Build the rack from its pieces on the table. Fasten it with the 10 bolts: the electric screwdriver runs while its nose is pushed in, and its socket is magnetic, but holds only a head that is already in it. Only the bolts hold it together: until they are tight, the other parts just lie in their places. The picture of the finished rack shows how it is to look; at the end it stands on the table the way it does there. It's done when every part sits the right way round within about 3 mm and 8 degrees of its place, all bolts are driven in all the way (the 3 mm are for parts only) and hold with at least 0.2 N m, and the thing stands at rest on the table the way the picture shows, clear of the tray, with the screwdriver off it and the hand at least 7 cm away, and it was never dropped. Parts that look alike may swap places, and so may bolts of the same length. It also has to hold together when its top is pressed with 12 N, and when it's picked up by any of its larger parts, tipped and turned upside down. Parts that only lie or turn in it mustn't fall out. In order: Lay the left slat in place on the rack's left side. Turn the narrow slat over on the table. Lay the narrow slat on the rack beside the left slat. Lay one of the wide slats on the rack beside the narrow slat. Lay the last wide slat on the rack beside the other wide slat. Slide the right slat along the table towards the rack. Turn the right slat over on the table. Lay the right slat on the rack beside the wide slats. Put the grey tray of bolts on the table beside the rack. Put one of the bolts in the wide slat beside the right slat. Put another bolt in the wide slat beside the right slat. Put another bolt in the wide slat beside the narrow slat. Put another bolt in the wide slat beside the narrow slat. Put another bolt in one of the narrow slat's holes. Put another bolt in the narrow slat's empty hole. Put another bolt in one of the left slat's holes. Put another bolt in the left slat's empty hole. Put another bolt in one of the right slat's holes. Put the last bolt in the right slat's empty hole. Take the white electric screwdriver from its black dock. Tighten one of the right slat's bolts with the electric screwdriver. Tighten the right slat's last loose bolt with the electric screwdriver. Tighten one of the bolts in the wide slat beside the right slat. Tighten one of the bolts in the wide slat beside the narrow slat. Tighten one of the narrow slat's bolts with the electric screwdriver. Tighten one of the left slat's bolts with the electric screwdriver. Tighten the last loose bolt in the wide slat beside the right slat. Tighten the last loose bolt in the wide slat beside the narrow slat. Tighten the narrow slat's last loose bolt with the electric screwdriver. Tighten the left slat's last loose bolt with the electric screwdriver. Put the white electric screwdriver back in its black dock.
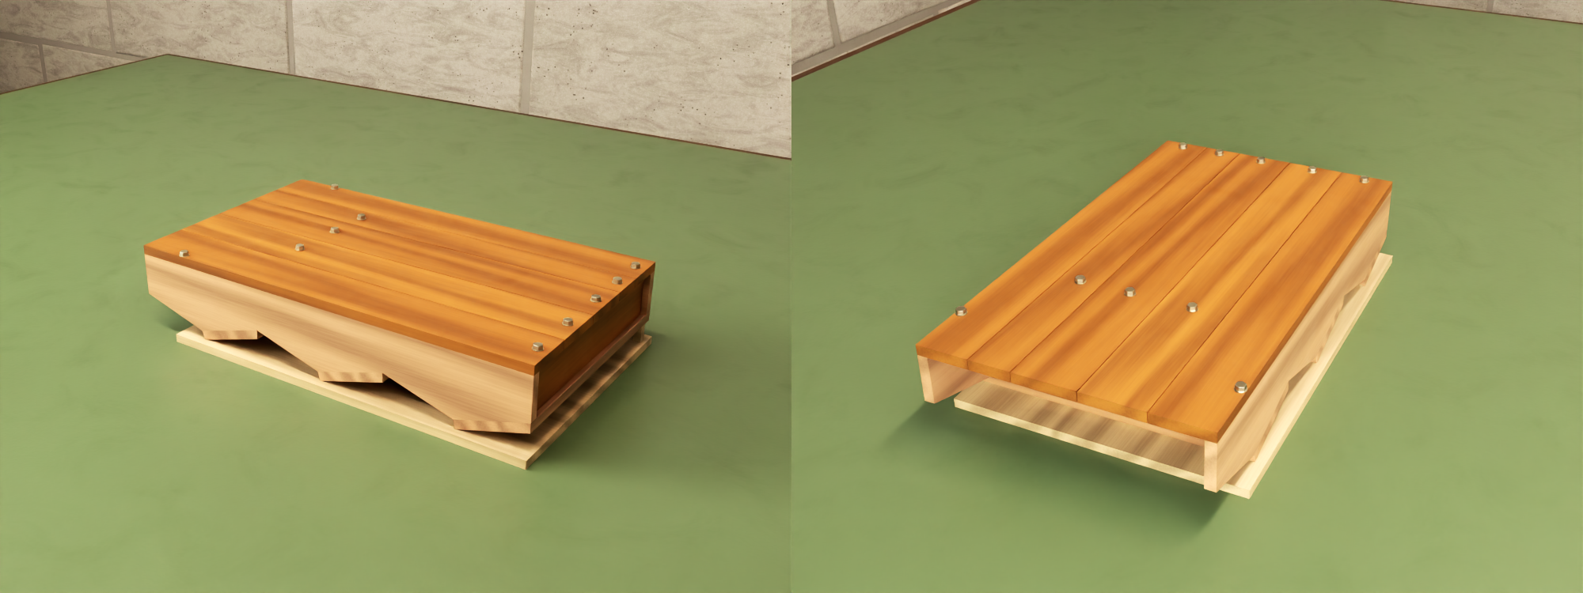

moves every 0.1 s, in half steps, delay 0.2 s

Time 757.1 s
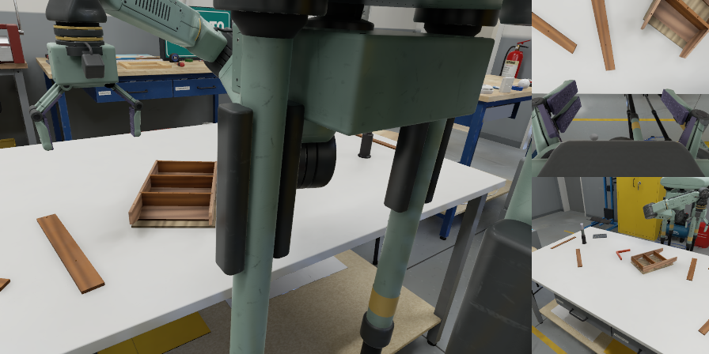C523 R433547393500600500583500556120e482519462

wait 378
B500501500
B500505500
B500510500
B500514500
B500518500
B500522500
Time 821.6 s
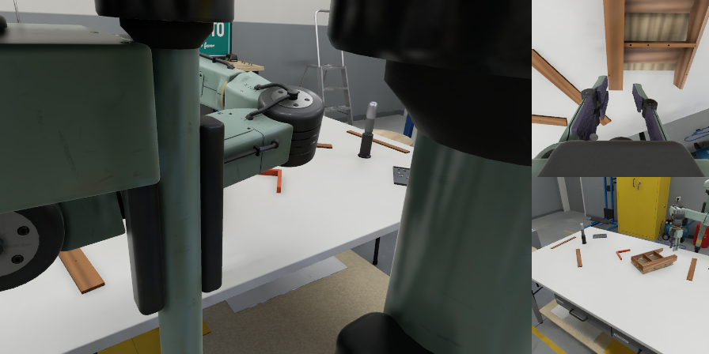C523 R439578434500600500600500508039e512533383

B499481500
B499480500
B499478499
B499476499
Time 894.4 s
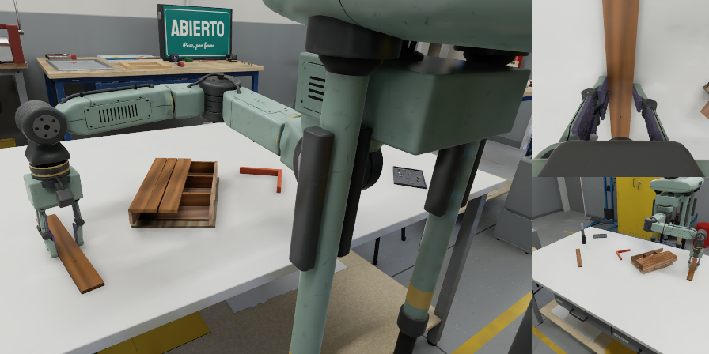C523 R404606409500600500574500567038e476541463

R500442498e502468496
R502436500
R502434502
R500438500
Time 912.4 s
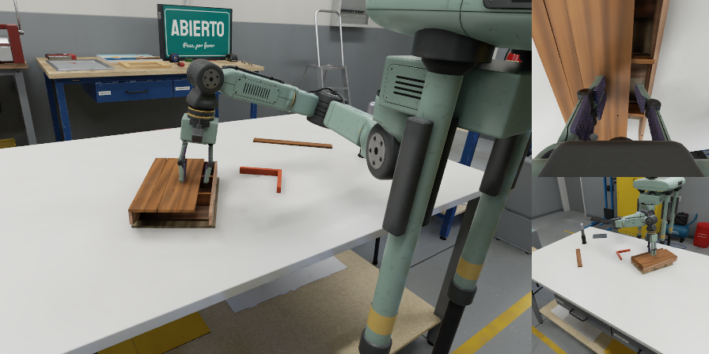C523 R460591466488599498599512509047e545555505

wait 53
R500496500
R502484502
R507474513502498500500e514462503
R521476538504490498500e536452507
R532488565504482496460
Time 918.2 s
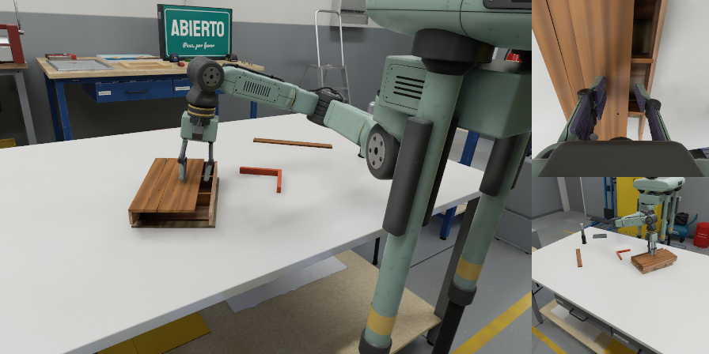C523 R460588467488599499599512509047e546552505

R543502586505476494460
R548506593505474492460e559500509
R550510595507474493461e566474506
R550510595509474493500e564466502
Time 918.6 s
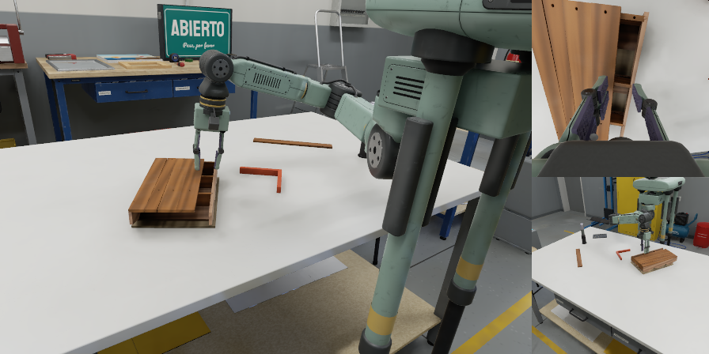C523 R468588483492600501597508525030e557549507

R550512593509474493500
R554512595507472493500e554500501
R552512597507472493500
R548512593507474493500
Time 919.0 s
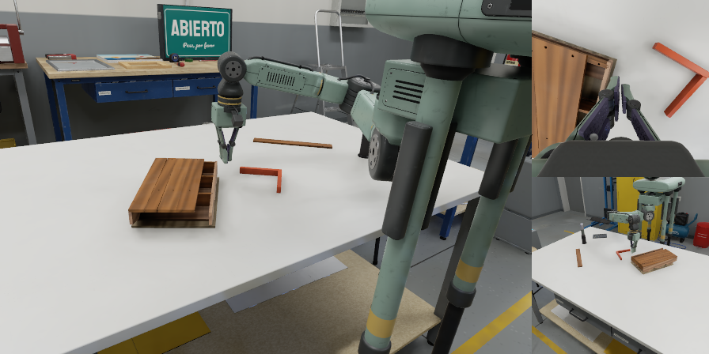C523 R479590503496600504590501544000e570546507

R548512593507474493500e538500497
R550508599508474495500
R550508599508474495500
R548512597507474493500e524498496
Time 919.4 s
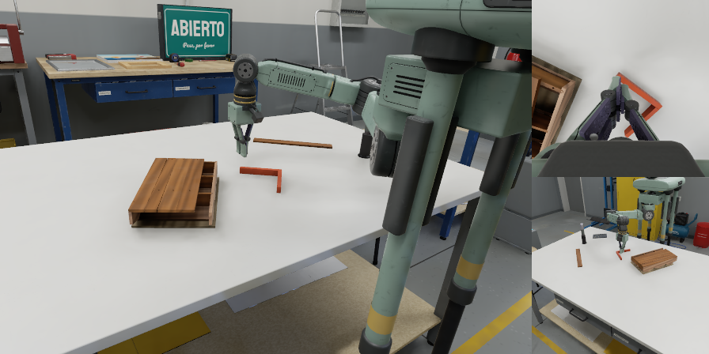C523 R490592523500600509580495560000e579546507

R547510601509472493500
R548506599509474493500
R550508597508474495500e516496497
R548510593508474495500
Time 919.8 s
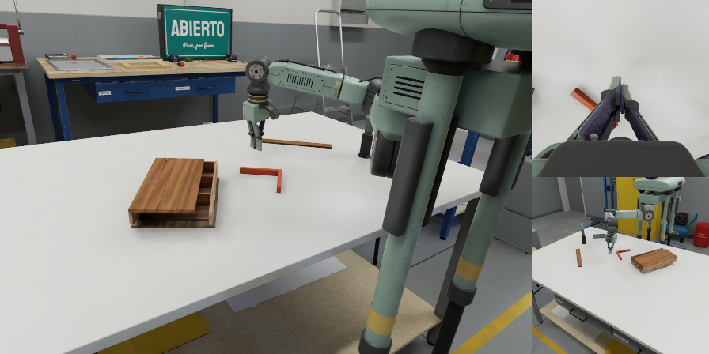C523 R500594544503599514566488574000e583546506

R550510593509472493500
R548512593507472493500
R548512595508472495500e502500500
R546512594508474495500
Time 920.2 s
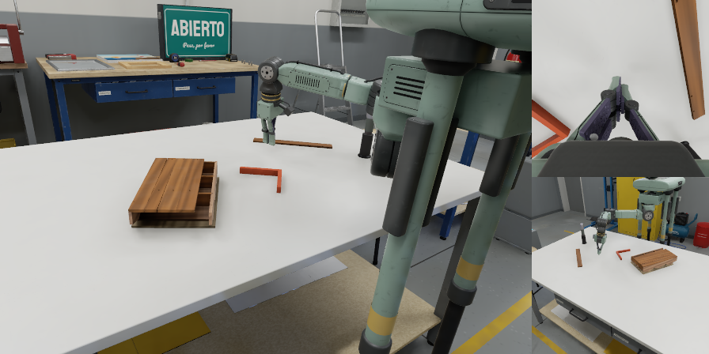C523 R511596564504598518550482585000e585546506

R548508595509474493500
R548508595509472493500
R548510593508474495500
R544510590508474495500
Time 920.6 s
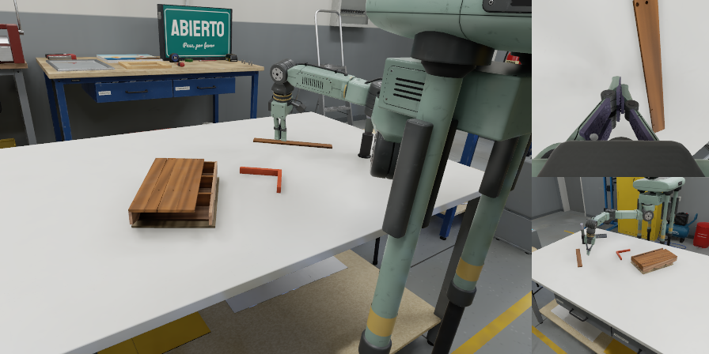C523 R521598584505597524531476592000e583547506

R541512588508476495500
R535514577508480495500
R522520550506486497500
R510522527504490498500
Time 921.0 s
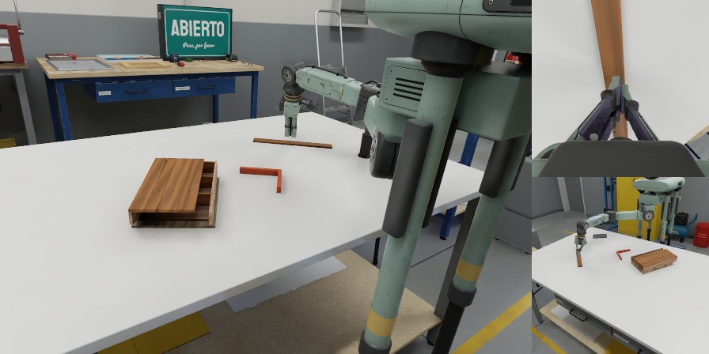C523 R532602603504596529513471595000e576549507

R501516510
hold
hold
hold
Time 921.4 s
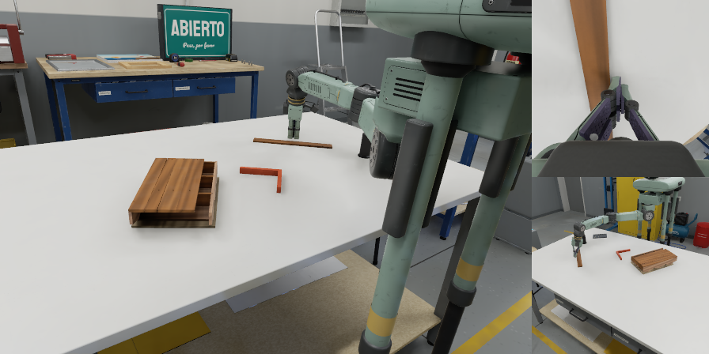C523 R532604605503595530510470595000e574551508

hold
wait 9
R500506502
R502514504
R502516504
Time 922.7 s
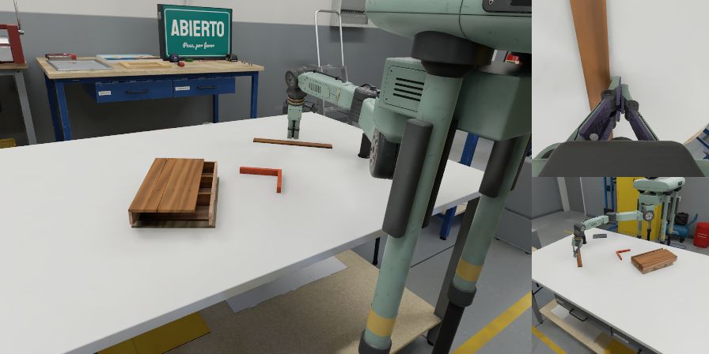C523 R532604605503595530510469595000e574551508

R500512502
R500510500
R500510500
R502508500
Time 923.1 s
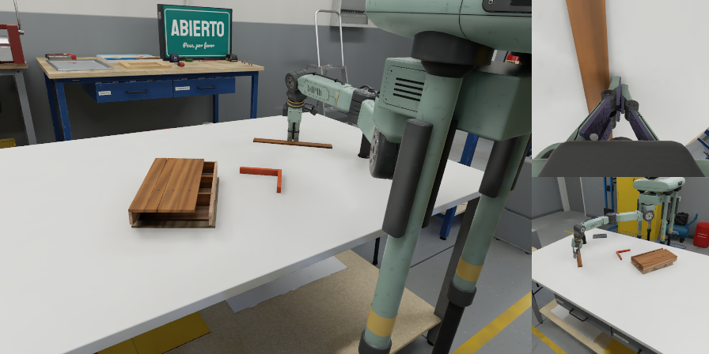C523 R532607606503595530510469595000e573553508

hold
hold
hold
Re498526500
R500504498
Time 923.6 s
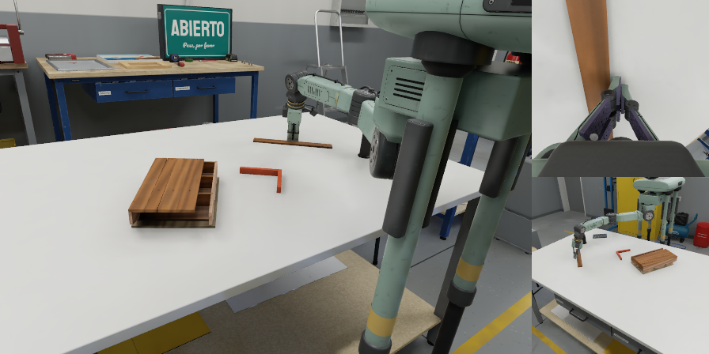C523 R532607606503595531510469595000e573553508

R500504496
R501502490
R499502484
R498500480
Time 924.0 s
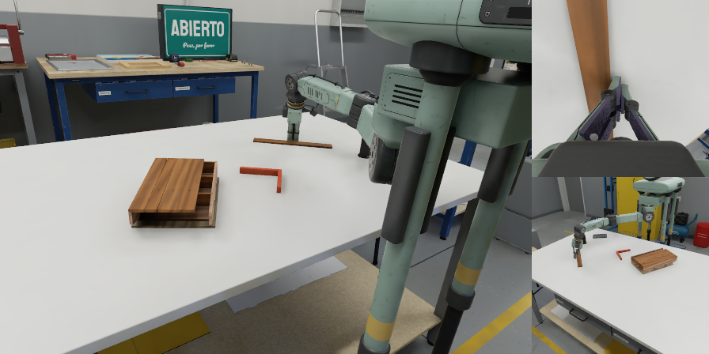C523 R532607605503595531510469595000e575556508

R497500470
R496500459
R494502451
R495502445
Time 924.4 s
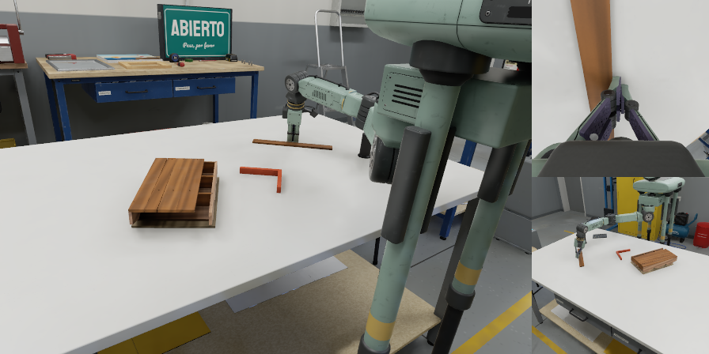C523 R532607599503595531510469594000e582557507

R493502439
R493502441e541500490
R493502441
R495502441
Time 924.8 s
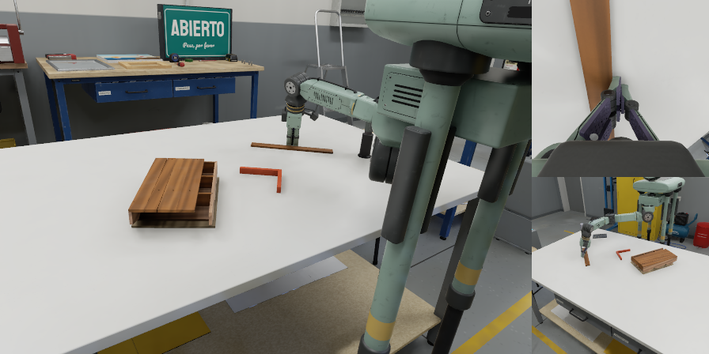C523 R530607587503595531510469594000e592559505

R495502441
R493502441
R491502443
R491502443
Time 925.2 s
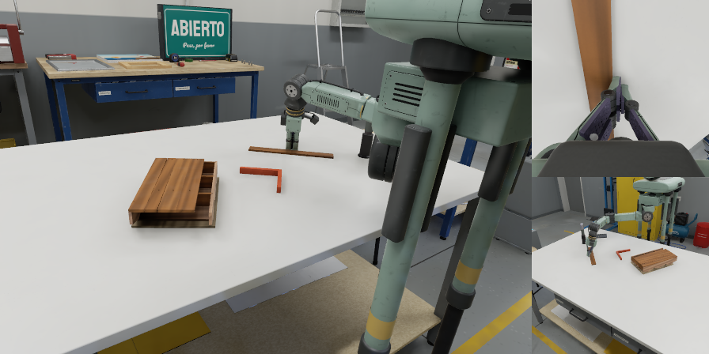C523 R529607575503595531510468594000e599560502

R493502441e523498492
R493500441
R495500441
R495500441
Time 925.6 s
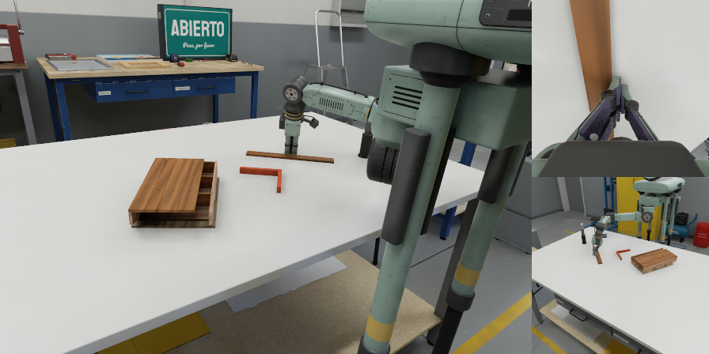C523 R528607562503595531510468594000e605560500

R495502441
R495502445
R494500449
R496502455
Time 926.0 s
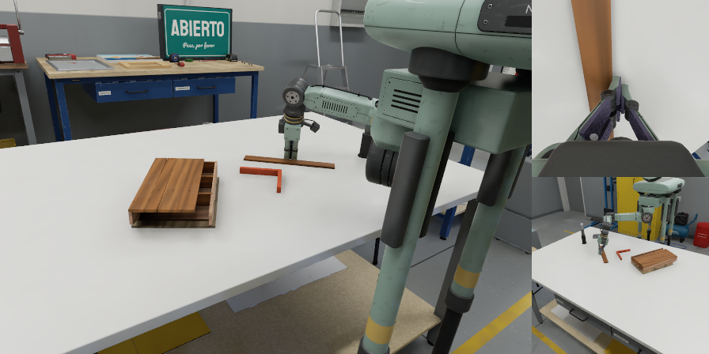C523 R527607550503595531510469594000e608561499

R497502466
R498502478
hold
hold
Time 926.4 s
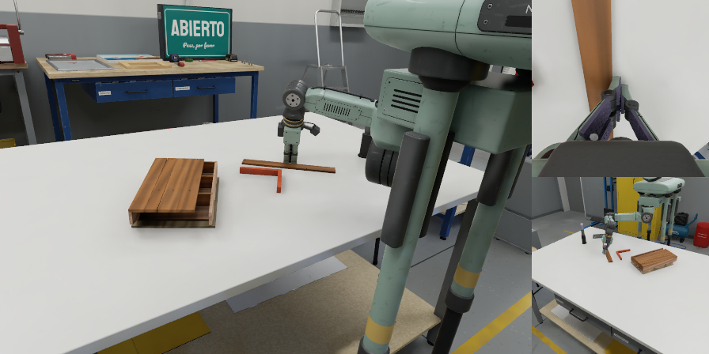C523 R526607543503595531511469594000e610562498

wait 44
R500500500
R500496502
R500490504
R500482504
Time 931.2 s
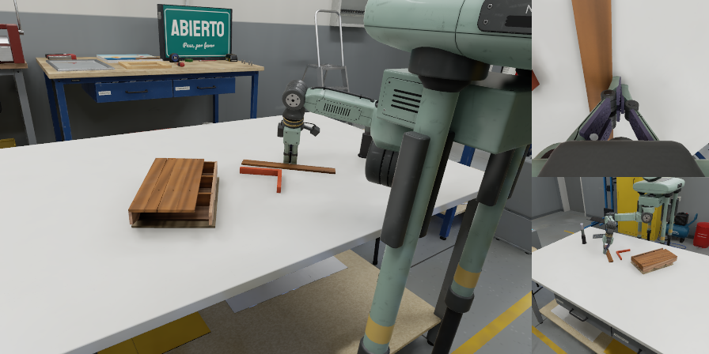C523 R526607543503595531510469595000e609562498

R500478502
R500486500
hold
hold
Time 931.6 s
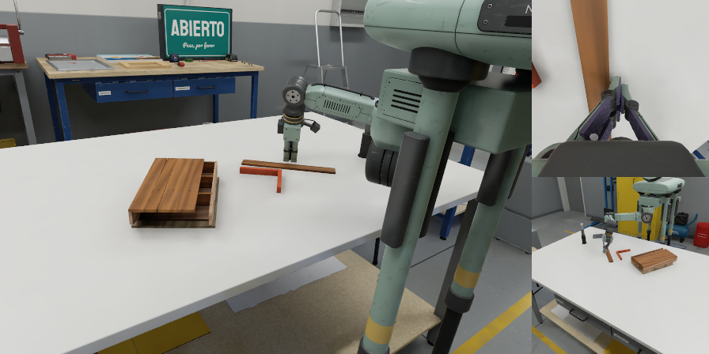C523 R526604543503595530510469595000e609560498

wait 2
R500496500
R500486500e500484500
R500470500e500468500
R500458500e500456500
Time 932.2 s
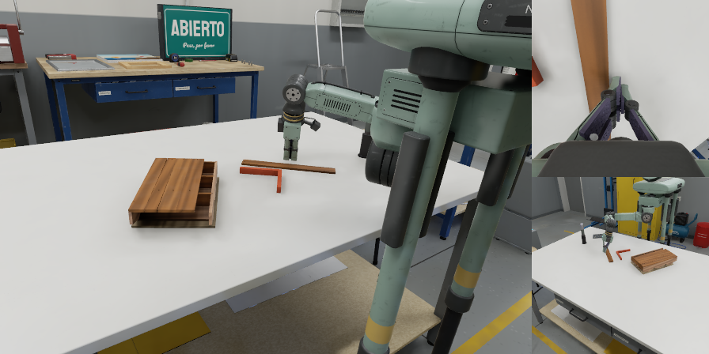C523 R526603543503595530510469595000e609559498

R500458500e500456500
R500468500
R500482500
hold
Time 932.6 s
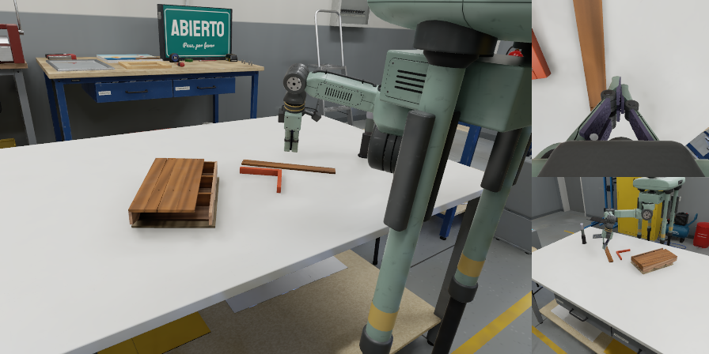C523 R526594543503595531510469595000e609551498

hold
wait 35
R502490500
R504478498
R525478492494500499500
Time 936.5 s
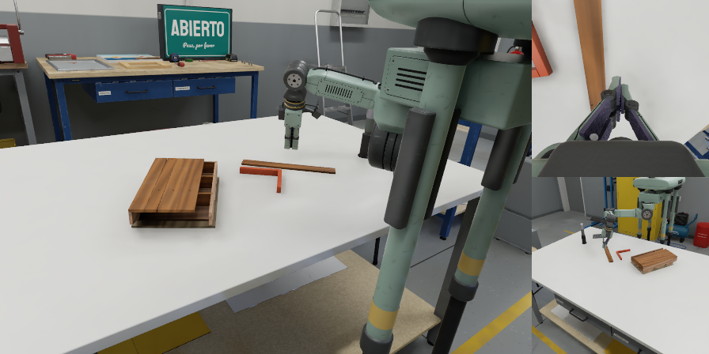C523 R526593543503595531510469595000e609551498

R554492485486502501540
R566504480484502503540e553490468
R562510479484502503540e555476467
R558512479486500501540
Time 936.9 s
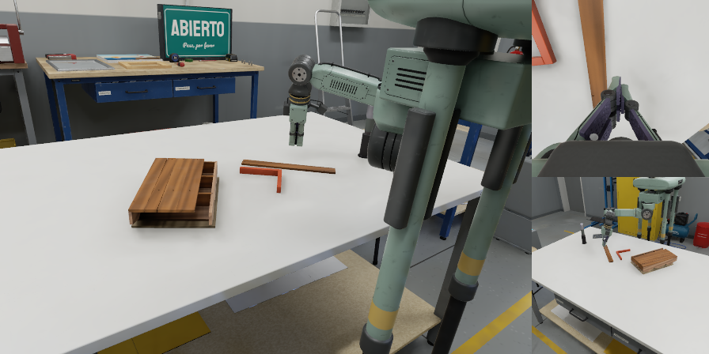C523 R535591540503597523512477597004e616550494

R558518479486500501538
R558516481486500501500
R558516481486502501500
R554518483486502501500e535510469
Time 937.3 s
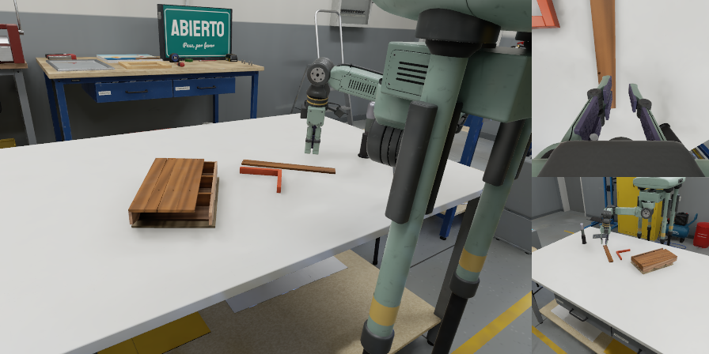C523 R545593537502599515512485598036e625550488

R550522484486502501500
R546524484488500501500
R543526486488500501500
R533528489490500501500
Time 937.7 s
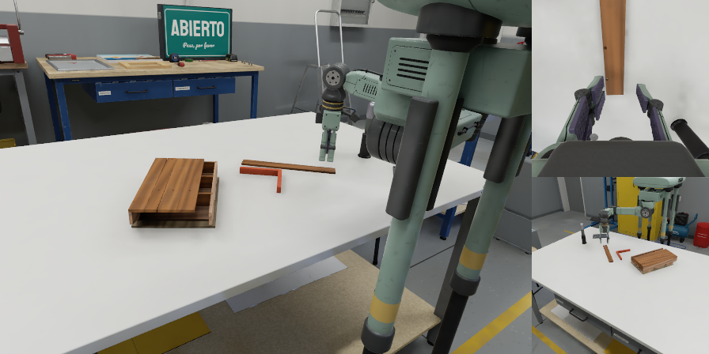C523 R556597533501600505513495599051e632553481

R521530494
R508522497
R502510498
hold
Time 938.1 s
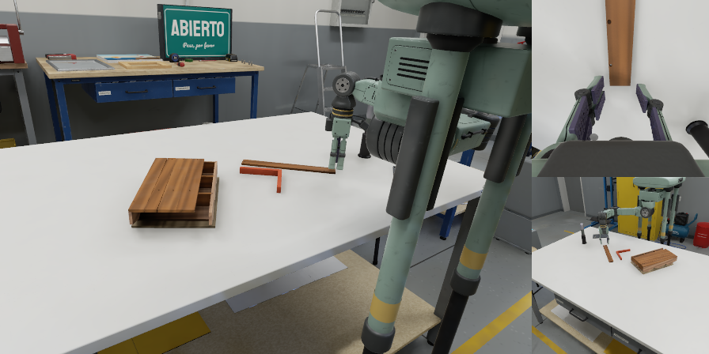C523 R562603531500600500513500599051e634556478

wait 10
R500500500500500500492
R498506502
R496514502
R498518502
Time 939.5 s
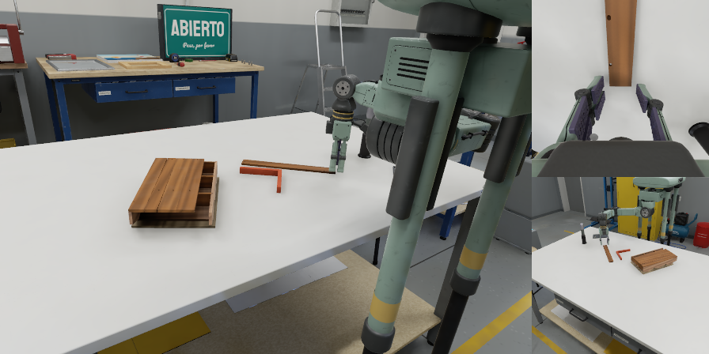C523 R563604531500600500513500599049e634557478

R500514500
R500508500
R498504500500500500493
hold
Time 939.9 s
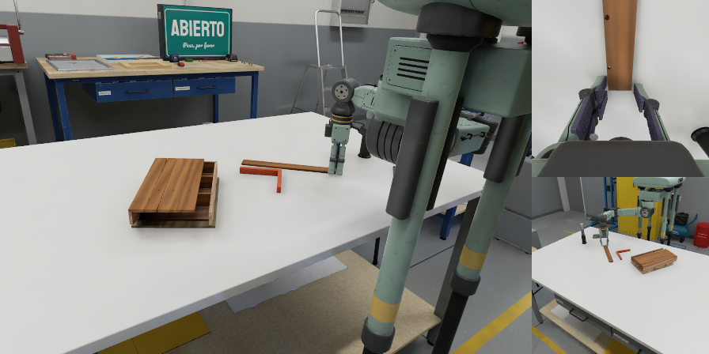C523 R562607531500600500513500599043e634558478

R500500500
R500500500500500500497
hold
hold
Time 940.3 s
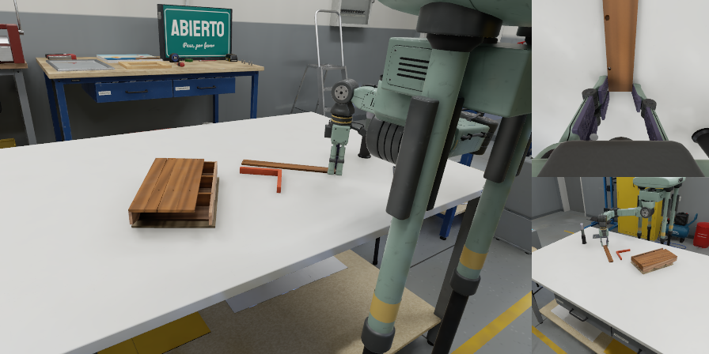C523 R562607531500600500513500599037e634558478

R500500500500500500496
R500500500500500500509
hold
hold
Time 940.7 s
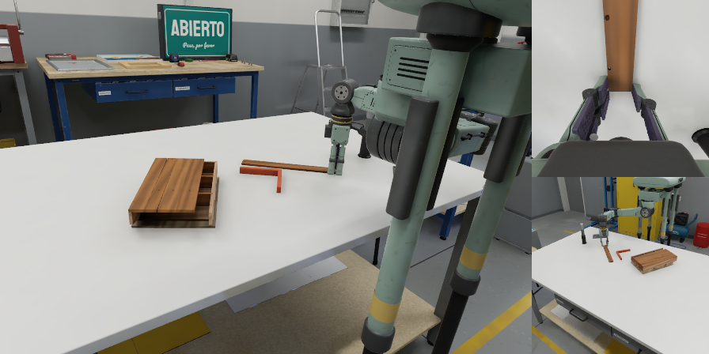C523 R562607531500600500513500599036e634558478

hold
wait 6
Re476592498
R500494500e480578500
R500484500e496500504
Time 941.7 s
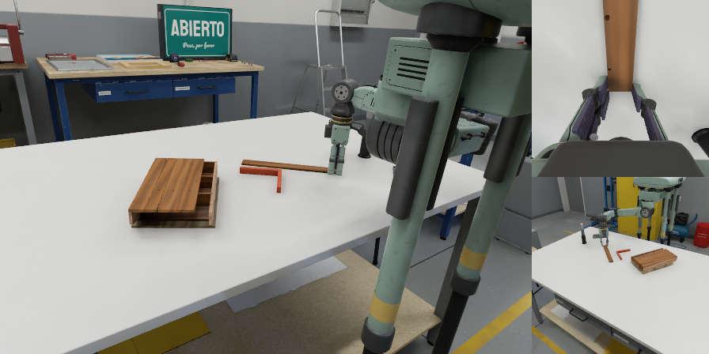C523 R562607531500600500513500599037e632565478

R502460504e511432509
R501442506500498500500e513410509
R501428514500494502500e509392509
R498412524500492502500e499378508
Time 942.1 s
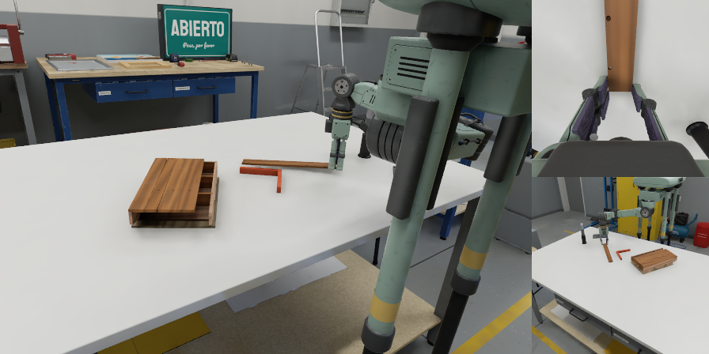C523 R562600532501600500512500599037e633558480

R497404532500490502500e487400513
R497404536500486500500e479412512
R495408540500484500500e471418514
R492408543500482500500
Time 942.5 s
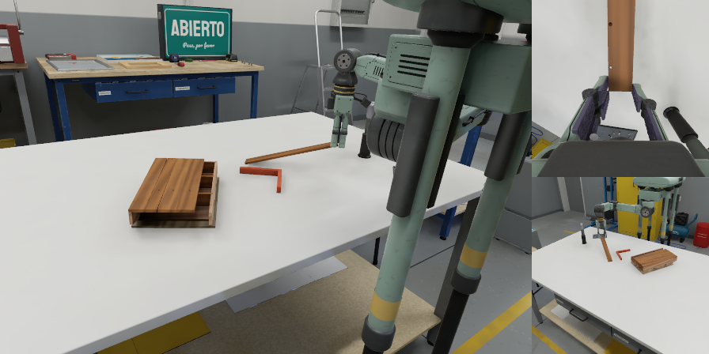C523 R562581538500600500505500600037e631535482

R490404543502482500500e461430515
R490412541502480500500e457426510
R486410541502480500500
R483412537500482500500e450454520
